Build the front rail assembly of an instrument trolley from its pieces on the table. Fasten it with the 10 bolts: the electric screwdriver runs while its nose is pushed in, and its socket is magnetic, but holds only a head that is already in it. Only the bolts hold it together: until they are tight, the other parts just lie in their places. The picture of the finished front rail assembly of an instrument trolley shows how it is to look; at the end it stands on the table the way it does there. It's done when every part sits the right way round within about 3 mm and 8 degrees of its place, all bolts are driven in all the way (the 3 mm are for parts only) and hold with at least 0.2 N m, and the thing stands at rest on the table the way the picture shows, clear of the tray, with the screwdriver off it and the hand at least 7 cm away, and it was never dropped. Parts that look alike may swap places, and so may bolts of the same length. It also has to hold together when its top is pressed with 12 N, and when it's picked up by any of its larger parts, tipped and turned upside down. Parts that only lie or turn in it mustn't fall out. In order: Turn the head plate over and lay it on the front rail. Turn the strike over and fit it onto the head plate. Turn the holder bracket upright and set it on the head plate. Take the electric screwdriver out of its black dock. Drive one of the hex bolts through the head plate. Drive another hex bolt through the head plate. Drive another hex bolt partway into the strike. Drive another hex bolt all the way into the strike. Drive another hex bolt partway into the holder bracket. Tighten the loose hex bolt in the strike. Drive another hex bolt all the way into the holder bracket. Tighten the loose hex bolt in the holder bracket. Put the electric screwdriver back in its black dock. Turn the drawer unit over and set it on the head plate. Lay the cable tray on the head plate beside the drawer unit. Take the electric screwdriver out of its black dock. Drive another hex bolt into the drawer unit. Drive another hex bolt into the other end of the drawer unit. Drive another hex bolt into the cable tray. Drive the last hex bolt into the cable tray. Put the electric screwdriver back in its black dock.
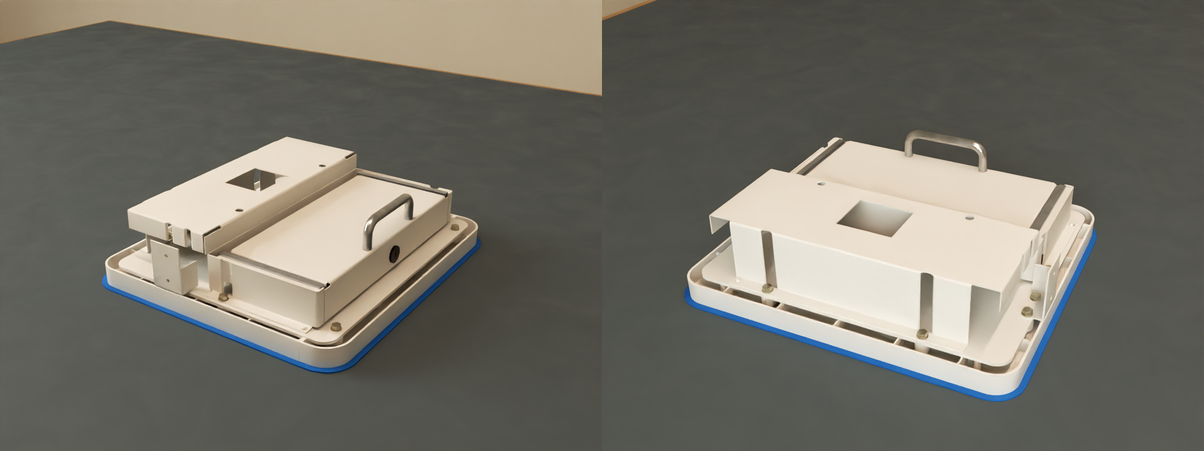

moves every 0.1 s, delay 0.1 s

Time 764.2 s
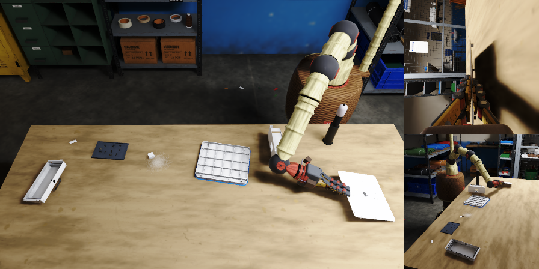C548 R644765417592522468477597499002e623684510

R503497500500500501505
R503495501499500500515
R504494501
R504496501500500500520
R504499501
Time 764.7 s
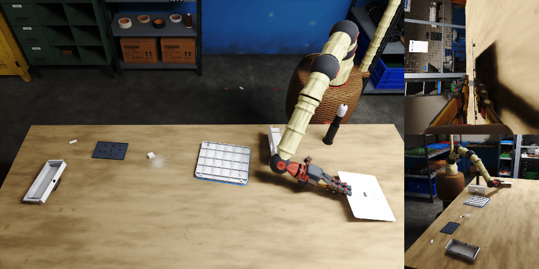C548 R644764417592522468476597498013e623683510

R503502501
R502505501
R502505501
R502503501
hold
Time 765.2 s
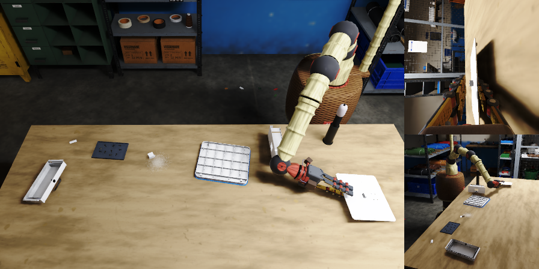C548 R645766417592522468476597499026e623685510

hold
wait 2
R501499501
R501500501
R502501501
R502501501
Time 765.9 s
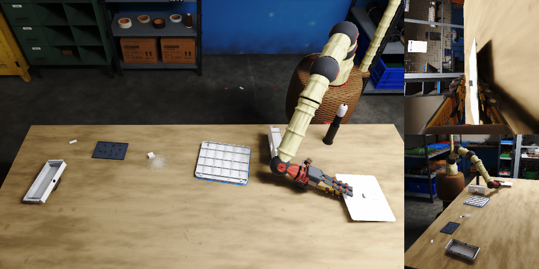C548 R645767417592522468476597499026e623686509

R501501501
R501501501
R502501501
R502501501
R502500502
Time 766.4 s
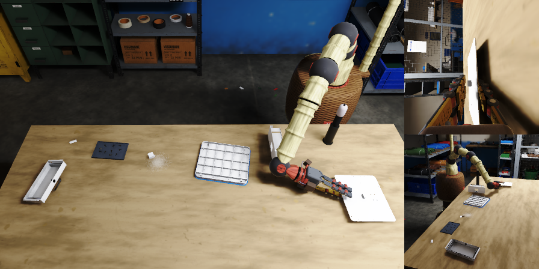C548 R645769417592522468476597499026e623687509

R502499502
hold
hold
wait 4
R500497501500500502500
R495497503502500507500
